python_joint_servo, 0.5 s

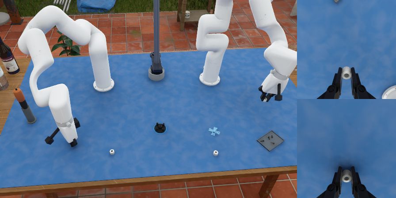R joints 95 -43 -112 130 -57 48 -102, 485 -464 28, 0 0 -100, -83 -56 0, 20. L joints 1 -7 -45 148 0 43 -52, 324 556 88, -1 -13 -99, -16 -98 13, 19. Camera 1238 -154 1045, -70 6 -71, 8 100 0
right.servo_j([1.652, -0.746, -1.952, 2.263, -0.996, 0.843, -1.788])
right.gripper.move(0.020)
left.servo_j([0.026, -0.127, -0.782, 2.575, -0.002, 0.754, -0.906])
left.gripper.move(0.019)

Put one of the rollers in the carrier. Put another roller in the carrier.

right.gripper.move(0.000)
left.servo_j([0.203, -0.264, -0.691, 2.704, 0.061, 0.778, -0.849])
left.gripper.move(0.000)
